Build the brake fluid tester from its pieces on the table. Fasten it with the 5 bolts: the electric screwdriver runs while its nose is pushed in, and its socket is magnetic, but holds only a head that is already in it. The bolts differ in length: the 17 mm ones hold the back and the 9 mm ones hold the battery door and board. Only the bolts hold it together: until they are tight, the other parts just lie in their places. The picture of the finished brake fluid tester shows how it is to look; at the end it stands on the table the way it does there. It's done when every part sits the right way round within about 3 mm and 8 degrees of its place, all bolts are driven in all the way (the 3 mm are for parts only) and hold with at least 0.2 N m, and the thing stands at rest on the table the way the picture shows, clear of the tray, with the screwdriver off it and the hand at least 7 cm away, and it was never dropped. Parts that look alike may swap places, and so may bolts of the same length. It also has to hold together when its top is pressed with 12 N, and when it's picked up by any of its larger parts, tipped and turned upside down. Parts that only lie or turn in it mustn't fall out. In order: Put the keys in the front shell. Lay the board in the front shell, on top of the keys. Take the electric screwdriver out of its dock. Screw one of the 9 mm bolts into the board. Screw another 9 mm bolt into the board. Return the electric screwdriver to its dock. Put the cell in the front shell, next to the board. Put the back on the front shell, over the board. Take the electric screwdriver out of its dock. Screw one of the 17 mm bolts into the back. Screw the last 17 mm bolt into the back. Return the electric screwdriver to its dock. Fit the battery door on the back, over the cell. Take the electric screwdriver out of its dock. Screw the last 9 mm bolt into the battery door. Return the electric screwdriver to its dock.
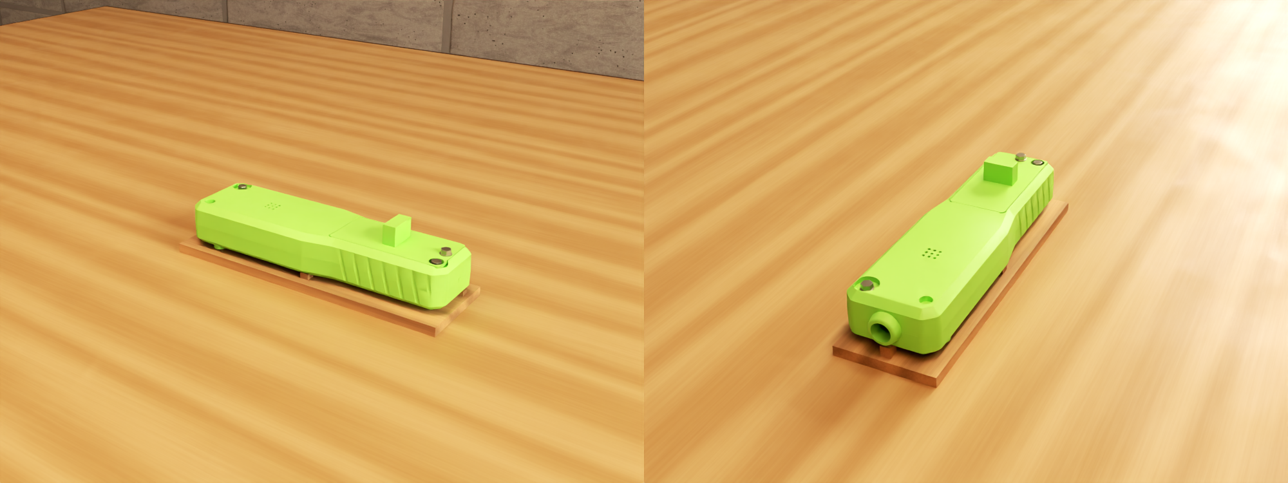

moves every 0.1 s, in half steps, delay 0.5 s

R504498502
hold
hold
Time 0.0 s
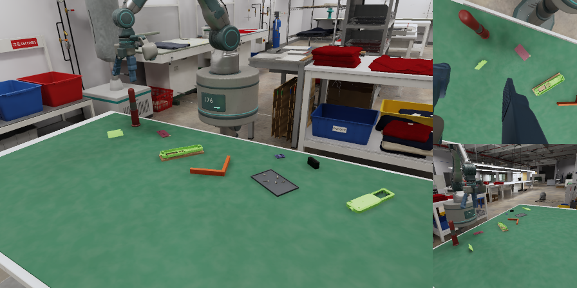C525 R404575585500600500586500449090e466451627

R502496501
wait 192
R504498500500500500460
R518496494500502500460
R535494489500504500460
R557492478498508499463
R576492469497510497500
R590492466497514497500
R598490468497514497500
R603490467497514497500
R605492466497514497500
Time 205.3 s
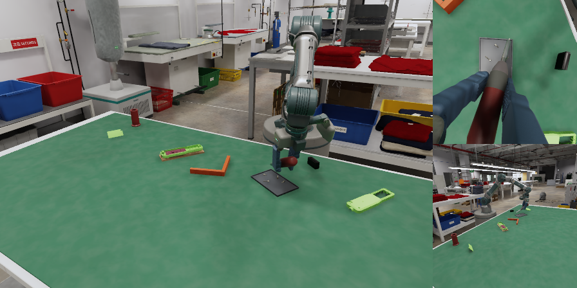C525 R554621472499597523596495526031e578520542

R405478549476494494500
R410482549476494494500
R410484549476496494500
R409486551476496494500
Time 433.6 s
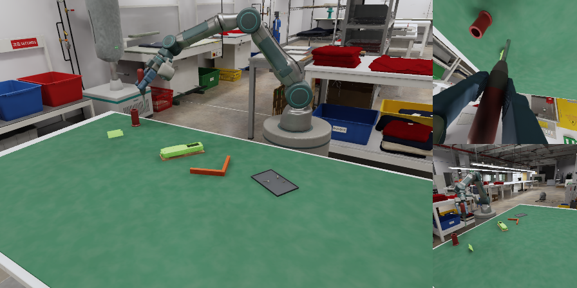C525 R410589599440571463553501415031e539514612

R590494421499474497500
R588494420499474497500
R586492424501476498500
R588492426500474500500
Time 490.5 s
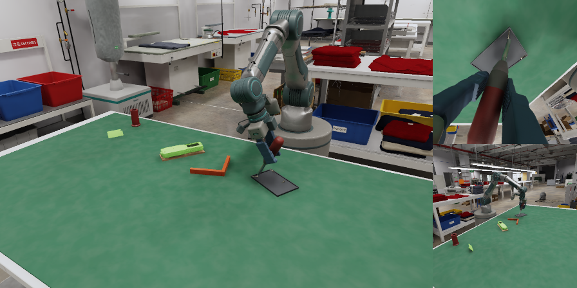C525 R548619480538592510537475590031e565519549

R523514512517472520500
R521514513517470520500
R518516514517470520500
R517514516515470521500
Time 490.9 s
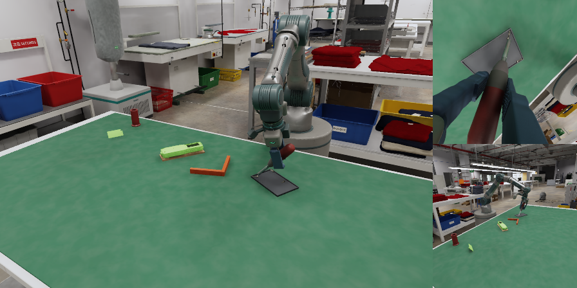C525 R553622480520593530523466591031e571523541

R516514518515470521500
R514512519513470521500
R509512519512472518500
R506510518509476515500
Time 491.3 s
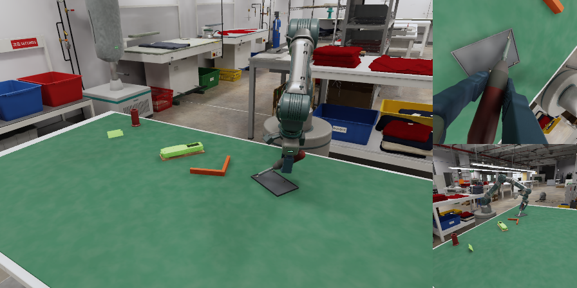C525 R557626482500590544510456589031e578525536

R505508515508482512500
R504510510503490508500
R502508505500494504500
R500504504
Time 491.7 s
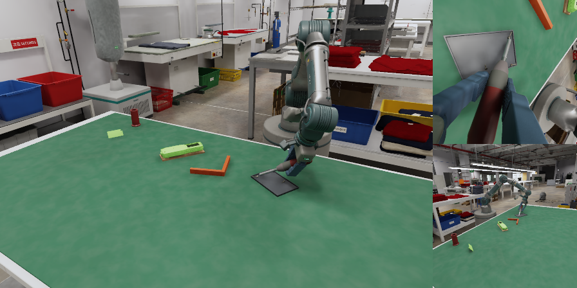C525 R560630485477584550498448586031e586526534

hold
hold
hold
hold
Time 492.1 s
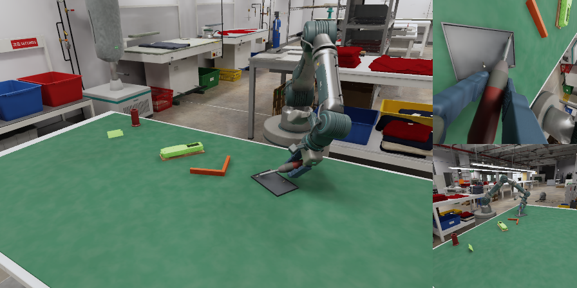C525 R560632487467580550494445583031e589527533

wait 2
R499498502
hold
R497498501
R499498502
R499498502
R499500502
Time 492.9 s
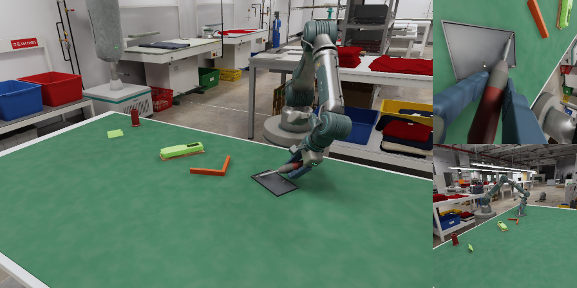C525 R561633487467580550494445583031e589527533

R499500502
R499500502
R501496503
hold
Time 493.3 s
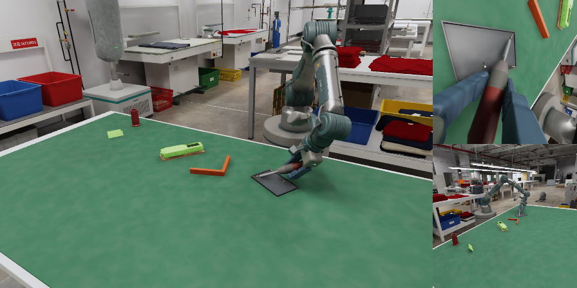C525 R560633487467580550494445583031e589527533

R499494502
hold
hold
hold
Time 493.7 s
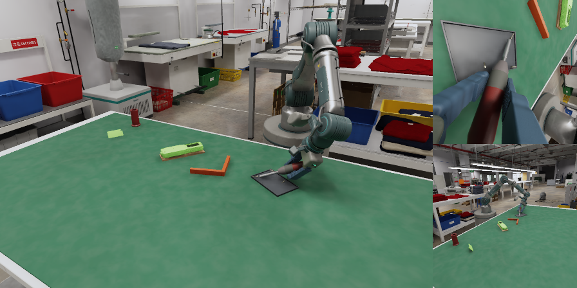C525 R560633487466580550494445583031e589527532

hold
hold
hold
hold
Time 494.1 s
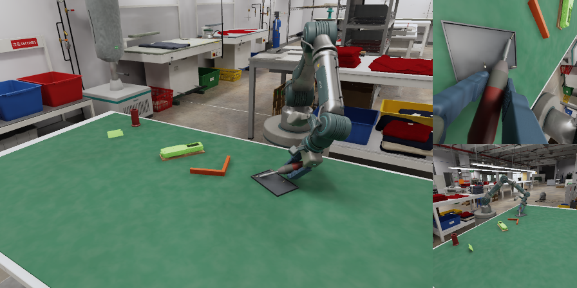C525 R560633487467580550494445583031e589527532

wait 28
R498494499500504500500
R496494498500506500500
R494494500
R493494501
R492494503
R492496503
R492498503
R495502502496502500500
R499504502483508504500
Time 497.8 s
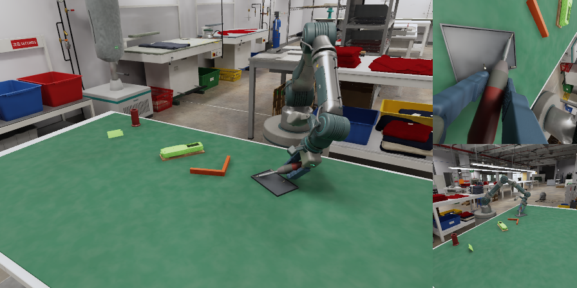C525 R559633487469580551496445583031e588528532

R502504501472512505500
R502504501466514508500
R502504496464516509500
R500502496466516509500
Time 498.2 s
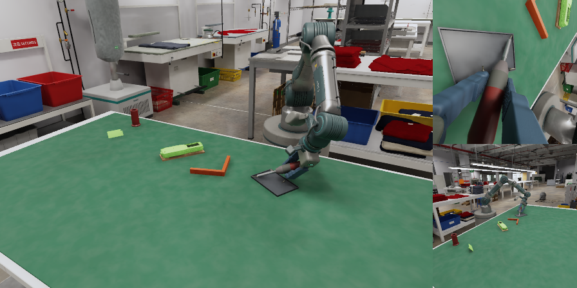C525 R558633487469580551496445583031e587528532

R500500496465516507500
R500500496465516507500
R500500496464516509500
R500500496465516511500
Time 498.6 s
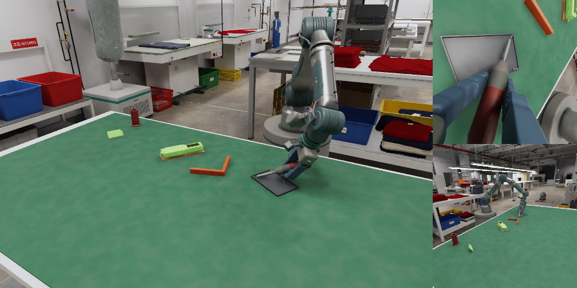C525 R558634486468587538505462592031e588521539

R500502496465516511500
R500500496466516509500
R500500496465514507500
R500500496465514507500
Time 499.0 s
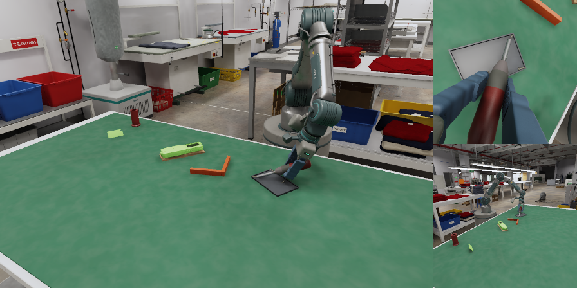C525 R559636485466592519518487598031e589515547

R500500496464514509500
R500500494466516509500
R500498496469514506500
R501494498480510502500
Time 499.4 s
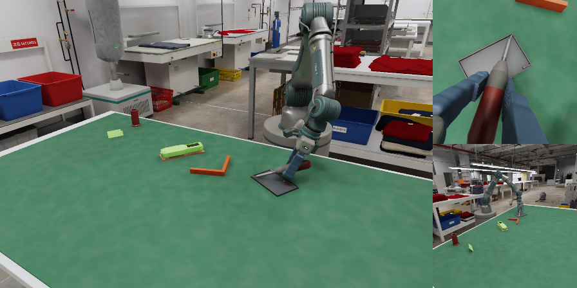C525 R558637483460592500528512595031e591511553

R502490501
R507490499501500498500
R512490498505496498500
R509488504511492494500
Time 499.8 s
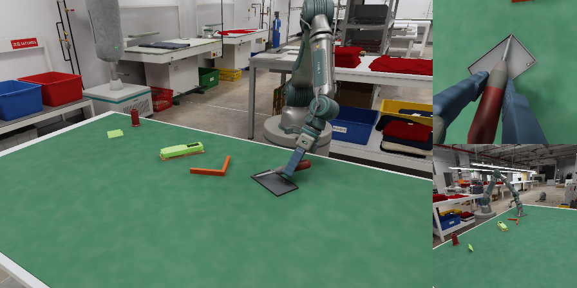C525 R558638482454587482536537586031e593509556

R505486509515490489500
R504486510521488485500
R507486509526486485500
R508486508528484486500
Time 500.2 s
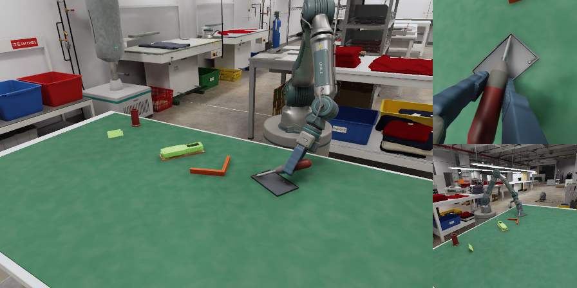C525 R559637481453586479538541583031e593509557

R506486507528484486500
R506486507525486487500
R504486506523488488500
R502488505519490491500
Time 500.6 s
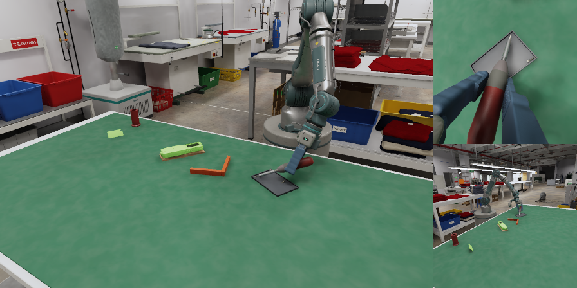C525 R561635483462591487534527590031e591508558

R500490504516492494500
R501492503510494496500
R501492503505496498500
R499494502503498499500
